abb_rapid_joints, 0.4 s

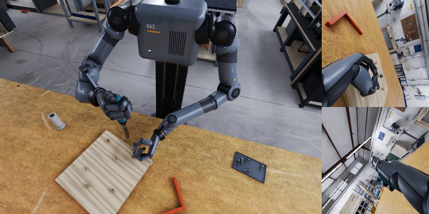R joints 13 38 -13 126 111 -32 42, 492 -10 1206, -29 93 22, 96 28 8, 0, tips 68 94 79, 25 50 88, 6 45 83, -13 42 79. L joints 6 27 -47 103 132 21 7, 514 -51 865, 46 -88 10, -82 -38 43, 0, tips 17 -39 108, 24 -52 109, 6 -44 70, -13 -41 62. Torso joints 707. Base. Camera 780 136 1542, -63 -15 -76, -25 97 2
T_ROB_R: MoveAbsJ [12.8,38.1,-13.3,126.4,110.9,-32.1,42.0], vmax, fine, tool0;
T_ROB_R: g_MoveTo 0.0;
T_ROB_R: Set_thumb [68.5,94.0,78.8];
T_ROB_R: Set_index [24.8,49.8,87.8];
T_ROB_R: Set_middle [5.6,44.8,83.4];
T_ROB_R: Set_ring [-13.0,41.6,78.7];
T_ROB_L: MoveAbsJ [5.9,27.3,-47.1,102.7,132.1,20.9,7.2], vmax, fine, tool0;
T_ROB_L: g_MoveTo 0.0;
T_ROB_L: Set_thumb [17.1,-38.5,107.5];
T_ROB_L: Set_index [24.3,-51.6,109.1];
T_ROB_L: Set_middle [5.6,-43.6,70.2];
T_ROB_L: Set_ring [-13.3,-41.1,61.6];
Set_torso [706.8];
Set_base [0.0,0.0,0.0];

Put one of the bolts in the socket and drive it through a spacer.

T_ROB_R: MoveAbsJ [12.8,38.3,-13.2,126.6,110.8,-32.1,42.1], vmax, fine, tool0;
T_ROB_R: Set_thumb [66.3,95.4,79.4];
T_ROB_R: Set_index [24.9,49.0,83.0];
T_ROB_R: Set_middle [5.6,44.3,77.7];
T_ROB_R: Set_ring [-13.0,41.6,74.5];
T_ROB_L: MoveAbsJ [6.7,26.3,-47.8,102.0,132.5,21.7,6.6], vmax, fine, tool0;
T_ROB_L: Set_thumb [18.0,-41.8,106.3];
T_ROB_L: Set_index [24.4,-47.0,106.2];
T_ROB_L: Set_middle [5.6,-43.6,70.3];
T_ROB_L: Set_ring [-13.3,-41.1,61.8];
